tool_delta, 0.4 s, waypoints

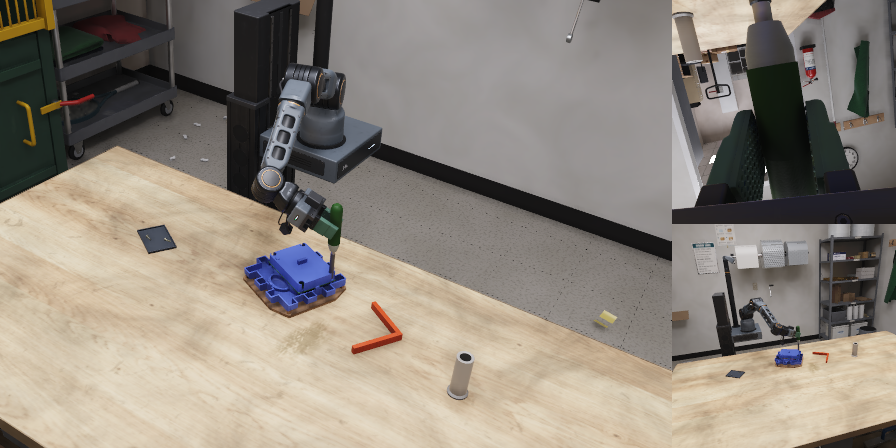R 71 1004 1507, 87 42 -26, 28 0 96, 30. Base. Camera 1964, 4 55 83, 100 -8 0

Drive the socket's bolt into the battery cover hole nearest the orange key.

R505500502500500500470 B500500500
